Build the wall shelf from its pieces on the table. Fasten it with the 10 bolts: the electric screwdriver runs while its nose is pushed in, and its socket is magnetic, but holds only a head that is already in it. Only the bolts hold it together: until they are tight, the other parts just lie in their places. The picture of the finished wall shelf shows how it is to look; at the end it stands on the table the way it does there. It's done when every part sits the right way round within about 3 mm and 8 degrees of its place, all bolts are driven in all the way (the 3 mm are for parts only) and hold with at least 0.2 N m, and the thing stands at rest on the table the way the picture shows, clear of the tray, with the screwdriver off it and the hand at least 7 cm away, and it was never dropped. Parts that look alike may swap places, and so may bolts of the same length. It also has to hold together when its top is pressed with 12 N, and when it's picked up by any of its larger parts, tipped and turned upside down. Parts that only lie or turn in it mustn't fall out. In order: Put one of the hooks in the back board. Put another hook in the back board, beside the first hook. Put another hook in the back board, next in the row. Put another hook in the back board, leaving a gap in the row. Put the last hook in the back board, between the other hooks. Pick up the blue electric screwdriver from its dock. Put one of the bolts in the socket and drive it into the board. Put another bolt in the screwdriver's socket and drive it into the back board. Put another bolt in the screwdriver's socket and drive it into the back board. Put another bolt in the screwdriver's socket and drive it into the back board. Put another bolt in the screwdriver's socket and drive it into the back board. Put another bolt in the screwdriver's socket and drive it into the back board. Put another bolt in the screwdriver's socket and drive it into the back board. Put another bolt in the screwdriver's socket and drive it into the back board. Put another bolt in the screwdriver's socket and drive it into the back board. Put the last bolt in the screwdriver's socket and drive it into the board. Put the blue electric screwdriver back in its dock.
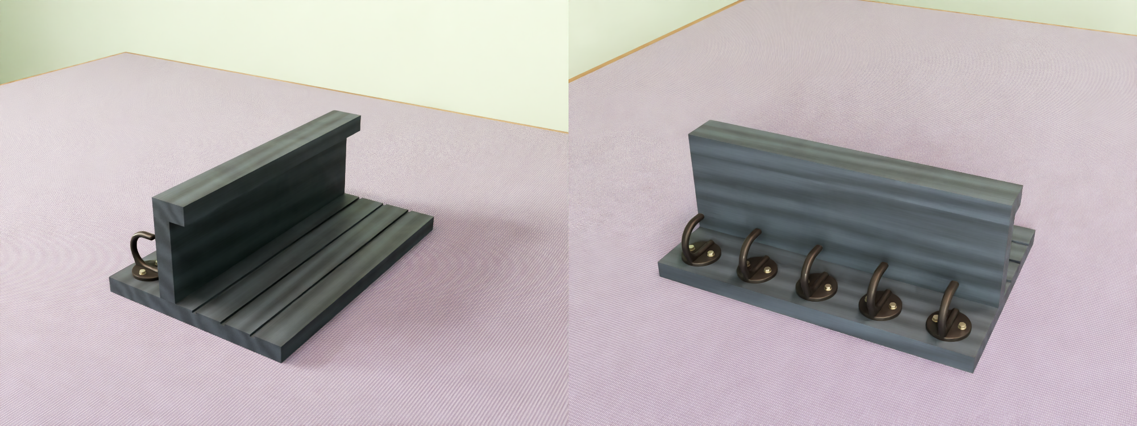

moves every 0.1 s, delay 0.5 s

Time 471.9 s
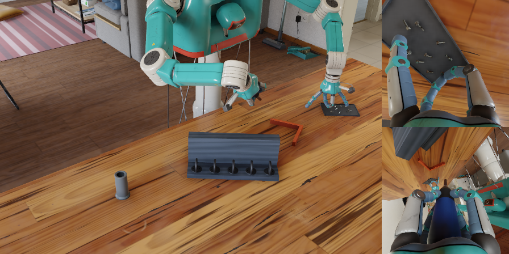C533 R547667554535562570489429569028t500480623i520500623m500521623r479500622e473648561 L643734646499600499508499400000t500506611i586500616m500495611r413500616e646651713

Ri458498463m502458466r541498465
Rt501532479i458498463m502458466r541498465
Rt501532479i458498463m502458466r541498465
Rt501532479i458498463m502458466r541498465
Rt501532479i458498463m502458466r541498465
Rt501532479i458498463m502458466r541498465
Rt501532479i458498463m502458466r541498465
Rt501532479i458498462m502458466r541498465
Rt501532479i458498462m502458466r541498465
Rt501532479i458498462m502458466r541498465
Rt501532479i458498462m502458466r541498465
Rt501532479i458498462m502458466r541498465
Rt501532479i458498462m502458466r541498465
Rt501532479i458498462m502458466r541498465
Rt501532479i458498462m502458466r541498465
Rt501532479i458498462m502458466r541498465
Rt501532479i458498462m502458466r541498465
Rt501532479i458498462m502458466r541498465
Rt501532479i458498462m502458466r541498465
Rt501532479i458498462m502458466r541498465
Rt501532479i458498462m502458466r541498465
Rt501532479i458498462m502458466r541498465
Rt501532479i458498462m502458466r541498465
Rt501532479i458498462m502458466r541498465
Rt501532479i458498462m502458466r541498465
Rt501532479i458498462m502458466r541498465
Rt501532479i458498462m502458466r541498465
Rt501532479i458498462m503458466r541498465
Rt501532479i458498462m503458466r541498465
Rt501532479i458498462m503458466r540498465
Rt501532479i458498462m503458466r540498465
Rt501532479i458498462m503458466r540498465
Rt501532479i458498462m503458466r540498465
Rt501532479i458498462m503458466r540498465
Rt501532479i458498462m503458466r540498465
Rt501532479i458498462m503458466r540498465
Rt501532479i458498462m503458466r540498465
Rt501532479i458498462m503458466r540498465
Rt501532479i458498462m503458466r540498465
Rt501532479i458498462m503458466r540498465
Rt501532479i458498462m503458466r540498465
Rt501532479i458498462m503458466r540498465
Rt501532479i458498462m503458466r540498465
R499498501t501532479i458498462m503458466r540498465 L499497500
R500500504t501532479i458498462m503458466r540498465 L499489500
R501503507t501532479i458498462m503458466r540498465 L497481499499503500500
R502504508t501532479i458498462m503458466r540498465 L487478492495512502500
R503503507t501532479i458498462m503458466r540498465 L474480484491521503500
R503504508t501532479i458498462m503458466r540498465 L465483479488528503500
R503504511t501532479i458498462m503458466r540498465 L460485476486532503500
R504504511t501532479i458498462m503458466r540498465 L458485475484534501500
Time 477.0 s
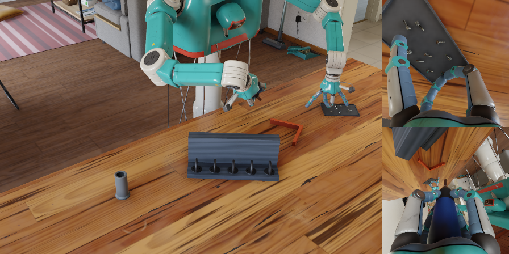C533 R547667554535562570489429569028t500480623i520500623m500521623r479500622e473649561 L643732646499600499508499400000t500506611i586500616m500495611r414500616e647650713

R505505511t501532479i458498462m503458466r540498465 L458486475483534499500
R505505511t501532479i458498462m503458466r540498465 L459487476482533498500
R504503511t501532479i458498462m503458466r540498465 L459486477481532496500
R504502512t501532479i458498462m503458466r540498465 L458486476480531494500
R504502512t501532479i458498462m503458466r540498465 L458486475480530493500
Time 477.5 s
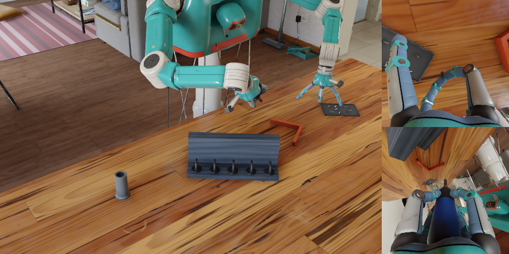C533 R549671559535562570489429569028t500480623i520500623m500521623r479500622e472652563 L629723637491598484468482407000t500506611i586500616m500495611r414500616e648647713

R504502510t501532479i458498462m503458466r540498465 L458486475479530492500
R504502509t501532479i458498462m503458466r540498465 L458485475478529490500
R503501508t501532479i458498462m503458466r540498465 L458485475478527488500
R503500507t501532479i458498461m503458466r540498465 L458485476477526487500
R502499505t501532479i458498461m503458466r540498465 L461486478478523487500e488504480
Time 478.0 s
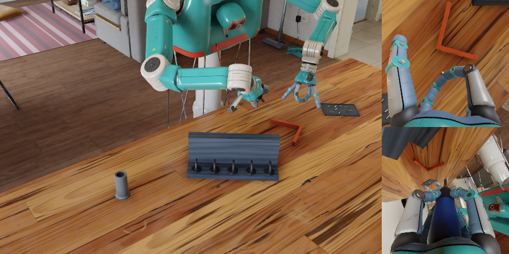C533 R552674564535562570489429569028t500480623i520500623m500521623r479500622e472655564 L606716623479589460420461455000t500506611i586500616m500495611r414500616e645649708

R502499505t501532479i458498462m503458466r540498466 L465488480480520487500
R502499504t501532479i458498462m503458466r540498465 L472490484483515489500
R501499503t501532479i458498462m503458466r540498465 L481493489488510493500
R500499502t501532479i458498462m503458466r540498465 L491496495494505497500
R500499502t501532479i458498462m503458466r540498466
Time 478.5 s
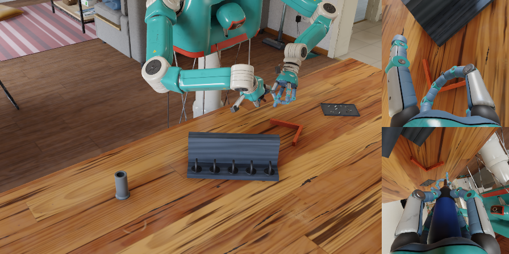C533 R554677569535562570489429569028t500480623i520500623m500521623r479500622e473657565 L582709608468574440405474519000t500506611i586500616m500495611r414500616e640653698

R500498502t501532479i458498462m503458466r540498466
R500498503t501532479i458498462m503458466r540498466
R500498503t501532479i458498461m503458466r540498465
R500499502t501532479i458498461m503458466r540498465
Rt501532479i458498462m503458466r540498466
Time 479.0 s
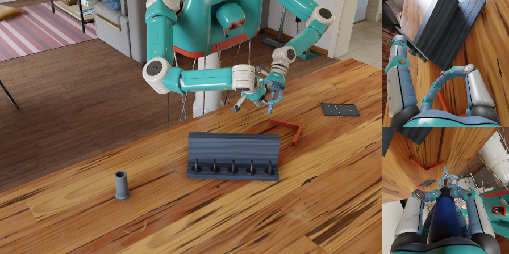C533 R555678571535562570489429569028t500480623i520500623m500521623r479500622e473658566 L569705600463562431411499546000t500506611i586500616m500495611r414500616e634655691

Rt501532479i458498462m503458466r540498466
R499497501t501532479i458498461m503458466r540498465
Rt501532479i458498461m503458466r540498465
Rt501532479i458498461m503458466r540498465
Rt501532479i458498462m503458466r540498466
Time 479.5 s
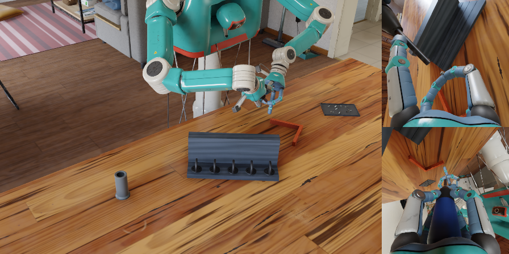C533 R556678571535562570489429569028t500480623i520500623m500521623r479500622e474659566 L569705600463562431411498546000t500506611i586500616m500495611r414500616e634655691

Rt501532479i458498462m503458466r540498466
Rt501532479i458498461m503458466r540498465
Rt501532479i458498461m503458466r540498465
Rt501532479i458498461m503458466r540498465
Rt501532479i458498461m503458466r540498465
Rt501532479i458498461m503458466r540498465
Rt501532479i458498461m503458466r540498465
Rt501532479i458498461m503459466r540498465
Rt501532479i458498461m503459466r540498465
Rt501532479i458498461m503458466r540498465
Rt501532479i458498461m503458466r540498465
Rt501532479i458498461m503459466r540498465
Rt501532479i458498461m503459466r540498465
Rt501532479i458498461m503459466r540498465
Rt501532479i458498461m503459466r540498465
Rt501532479i458498461m503459466r540498465
Rt501532479i458498461m503459466r540498465
Rt501532479i458498461m503459466r540498465
Rt501532479i458498461m503459466r540498465
Rt501532479i458498461m503459466r540498465
Rt501532479i458498461m503459466r540498465
Rt501532479i458498461m503459466r540498465
Rt501532479i458498461m503459466r540498465
Rt501532479i458498461m503459466r540498465
Rt501532479i458498461m503459466r540498465
Rt501532479i458498461m503459466r540498465
Rt501532479i458498461m503459466r540498465
Rt501532479i458498461m503459466r540498465
Rt501532479i458498461m503459466r540498465
Rt501532479i458498461m503459466r540498465
Rt501532479i458498461m503459466r540498466
Rt501532479i458498461m503459466r540498466
Rt501532479i458498461m503459466r540498465
Rt501532479i458498461m503459466r540498465
Rt501532479i458498461m503459466r540498466
Rt501532479i458498461m503459466r540498466
Rt501532479i458498461m503459466r540498466
Rt501532479i458498461m503459466r540498466
Rt501532479i458498461m503459466r540498466
Rt501532479i458498461m503459466r540498466
Rt501532479i458498461m503459466r540498466
Rt501532479i458498461m503459466r540498466
Rt501532479i458498461m503459466r540498466
Rt501532479i458498461m503459466r540498466
Rt501532479i458498461m503459466r540498466
Rt501532479i458498461m503459466r540498466
Rt501532479i458498461m503459466r540498466
R498501504501500499500t501532479i458498461m503459466r540498466
R497505508501501498500t501532479i458498461m503459466r540498466
R499505508t501532479i458498461m503459466r540498466
R501503506t501532479i458498461m503459466r540498466
R502502505t501532479i458498461m503459466r540498466
R501501504t501532479i458498461m503459466r540498466 L500497501
R500500504t501532479i458498461m503459466r540498466
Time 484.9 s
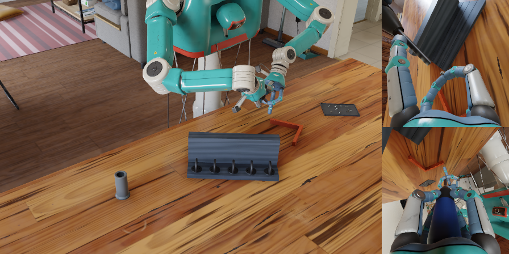C533 R556679572536562570489428569028t500480623i520500623m500521623r479500622e473659567 L570705600463562431411498546000t500506611i586500616m500495611r414500616e634655691

R500499504t501532479i458498461m503459466r540498466
R501499503t501532479i457498461m503459466r540498466
R501500503t501532479i457498461m503459466r540498466
R501500503t501532479i457498461m503459466r540498466
R500499503500500501500t501532479i458498461m503459466r540498466
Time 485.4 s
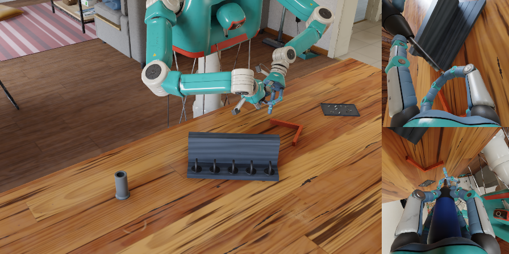C533 R556682575537561570488428569028t500480623i520500623m500521623r479500622e472662568 L570705600463562431411498546000t500506611i586500616m500495611r414500616e635655691

R500498502502504505500t501532479i458498461m503459466r540498466
R500498501505509510500t501532479i458498461m503459466r540498466
R499497501507512513500t501532480i457498461m503459466r540498466
R499497501507512514500t501532479i457498461m503459466r540498466
R500497501507512514500t501532479i457498461m503459466r540498466
